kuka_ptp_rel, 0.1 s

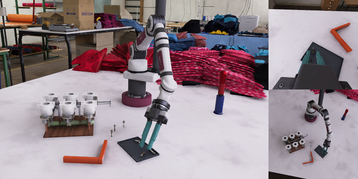R joints -41 53 98 -101 34 124, 474 255 35, 65 -8 -75, -13 -99 0, 21. Camera 1215 547 495, -87 -40 -30, -43 90 3

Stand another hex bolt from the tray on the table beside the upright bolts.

PTP_REL {A1 0.45, A2 0.79, A3 -1.00, A4 0.03, A5 -0.27, A6 -0.33}
